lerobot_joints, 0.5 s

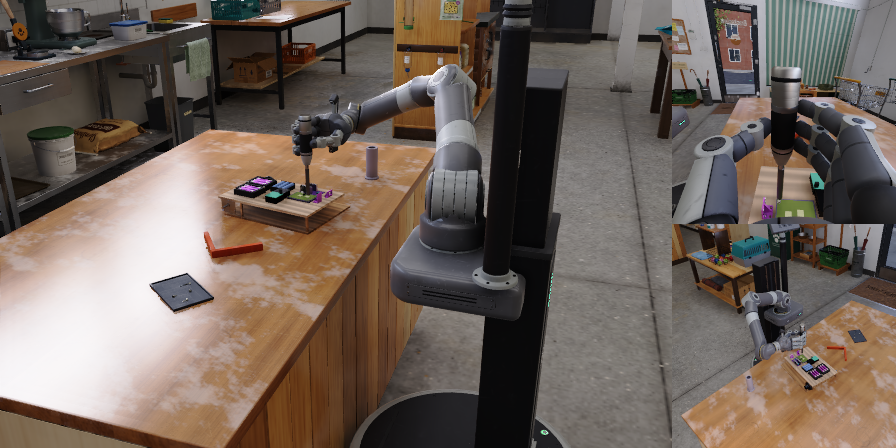R joints 80 61 50 76 -12 129 -73, 518 -246 230, 17 99 0, 99 -17 0, 28, tips 0 -27 176, 30 24 178, 0 24 177, -30 24 177. Torso joints 588. Base. Camera -206 1396 751, 34 -86 -39, -93 -36 -2
{"j1.pos": 80.3, "j2.pos": 61.4, "j3.pos": 50.4, "j4.pos": 76.5, "j5.pos": -11.6, "j6.pos": 129.1, "j7.pos": -72.8, "grip.pos": 18, "thumb_x.pos": 0.0, "thumb_y.pos": -27.0, "thumb_z.pos": 175.9, "index_x.pos": 30.3, "index_y.pos": 23.9, "index_z.pos": 178.1, "middle_x.pos": 0.0, "middle_y.pos": 24.1, "middle_z.pos": 177.0, "ring_x.pos": -30.3, "ring_y.pos": 23.9, "ring_z.pos": 177.4, "t1.pos": 588.3, "forward.pos": 0.0, "left.pos": 0.0, "turn_left.pos": 0.0}

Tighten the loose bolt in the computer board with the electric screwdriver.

{"j1.pos": 81.1, "j2.pos": 58.5, "j3.pos": 48.7, "j4.pos": 76.6, "j5.pos": -4.5, "j6.pos": 125.8, "j7.pos": -69.8, "grip.pos": 8, "thumb_x.pos": 0.0, "thumb_y.pos": -1.3, "thumb_z.pos": 166.5, "index_x.pos": 30.3, "index_y.pos": 8.1, "index_z.pos": 172.8, "middle_x.pos": 0.0, "middle_y.pos": 10.1, "middle_z.pos": 172.2, "ring_x.pos": -30.3, "ring_y.pos": 8.1, "ring_z.pos": 171.7, "t1.pos": 588.4, "forward.pos": 0.0, "left.pos": 0.0, "turn_left.pos": 0.0}
